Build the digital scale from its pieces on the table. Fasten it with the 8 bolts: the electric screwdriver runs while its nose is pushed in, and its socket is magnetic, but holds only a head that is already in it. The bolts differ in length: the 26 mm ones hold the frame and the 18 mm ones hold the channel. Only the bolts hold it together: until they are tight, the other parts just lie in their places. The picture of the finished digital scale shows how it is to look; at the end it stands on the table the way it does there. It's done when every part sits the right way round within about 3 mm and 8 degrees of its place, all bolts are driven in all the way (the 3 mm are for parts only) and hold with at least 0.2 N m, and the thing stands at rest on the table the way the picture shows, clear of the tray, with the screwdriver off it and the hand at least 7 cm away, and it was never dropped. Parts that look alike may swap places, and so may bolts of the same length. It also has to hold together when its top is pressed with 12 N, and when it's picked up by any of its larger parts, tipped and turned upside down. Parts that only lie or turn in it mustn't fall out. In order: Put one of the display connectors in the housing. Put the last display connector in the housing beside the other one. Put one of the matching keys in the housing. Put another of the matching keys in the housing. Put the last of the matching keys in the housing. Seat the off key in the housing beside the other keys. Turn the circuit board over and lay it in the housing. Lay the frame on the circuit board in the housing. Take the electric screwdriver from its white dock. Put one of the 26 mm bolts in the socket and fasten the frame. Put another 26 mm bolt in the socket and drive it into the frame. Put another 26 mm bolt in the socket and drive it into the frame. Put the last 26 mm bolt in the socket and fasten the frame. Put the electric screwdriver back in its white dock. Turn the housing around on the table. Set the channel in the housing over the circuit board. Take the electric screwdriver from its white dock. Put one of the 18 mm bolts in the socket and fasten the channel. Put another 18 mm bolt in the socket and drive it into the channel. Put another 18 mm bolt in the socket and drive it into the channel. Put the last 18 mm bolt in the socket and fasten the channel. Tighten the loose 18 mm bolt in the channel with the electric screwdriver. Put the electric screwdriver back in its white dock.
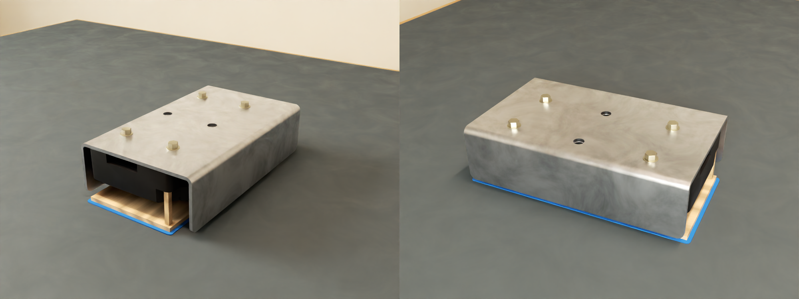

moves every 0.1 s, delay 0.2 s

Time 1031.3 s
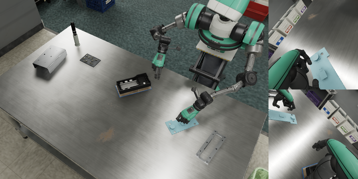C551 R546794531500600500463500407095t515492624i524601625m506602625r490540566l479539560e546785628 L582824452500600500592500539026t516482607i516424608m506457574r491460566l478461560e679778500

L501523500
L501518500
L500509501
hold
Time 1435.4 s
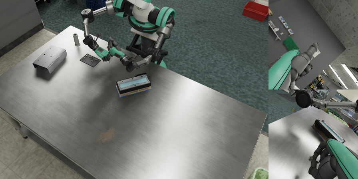C551 R451820588527596504574481435000t518541604i519554606m507545563r490543556l478541551e405782682 L469739555487465593591533526000t566405579i521457574m505459573r489462572l471457573e538800583

R502493482509523489500e500495498
R502492483510522488500
R502491484510521487500
R503492484511520486500
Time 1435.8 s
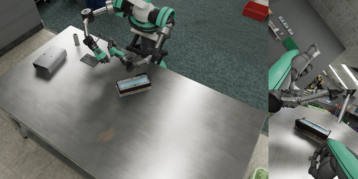C551 R452817580545589505544483412000t518541604i519554606m507545563r490543556l478541551e405781680 L469739555487465593591533526000t566405579i521457574m505459573r489462572l471457573e538799583

R503492484511520485500
R502493484511519483500
R502493484511518482500
R503494485511516482500e502499494
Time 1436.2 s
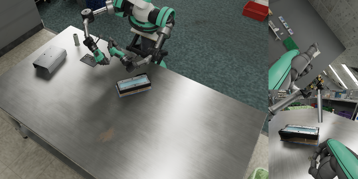C551 R454813572565576503513493401000t518541604i519554606m507545563r490543556l478541551e406781678 L469739555487465593591533526000t566405579i521457574m505459573r489462572l471457573e538800583

R503494486511515481500
R502494486511515480500
R502495486511514479500
R502495486511514479500
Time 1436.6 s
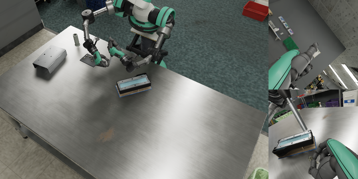C551 R456810565584554497489511401000t518541604i519554606m507545563r490543556l478541551e407781675 L469739555487465593591533526000t566405579i521457574m505459573r489462572l471457573e538800583

R503494486510514479500
R503493487510513479500e502502496
R504491487510513479500i503487490
R505486489508510484500
